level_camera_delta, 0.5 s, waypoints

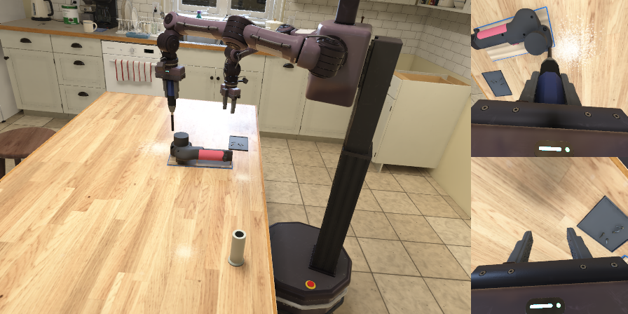R 20 606 1604, 0 100 0, 64 1 -77, 55. L -223 452 1305, 5 100 5, -96 4 29, 32. Base. Camera 725, 4 48 87, 100 -9 0

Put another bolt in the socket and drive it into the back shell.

R536536376499543499460 L500499500500500500468
